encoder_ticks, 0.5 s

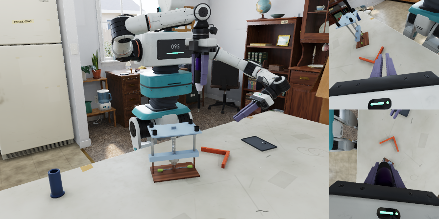R joints 109 21 -88 87 -72 100 -31, 459 -66 352, -1 0 -100, 99 15 -1, 37. L joints 51 49 -58 78 -60 84 -98, 441 166 148, -26 -76 -59, -92 39 -10, 12. Torso joints 394. Base. Camera 1287 -646 542, -85 43 -29, 46 89 -2
3288,2284,1046,3033,1226,3180,1695,37,2631,2601,1391,2932,1363,3007,933,12,394,0,0,2048

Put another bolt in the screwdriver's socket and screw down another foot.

3300,2363,1005,3026,1219,3173,1828,27,2724,2635,1285,3023,1036,3000,961,11,394,0,0,2048
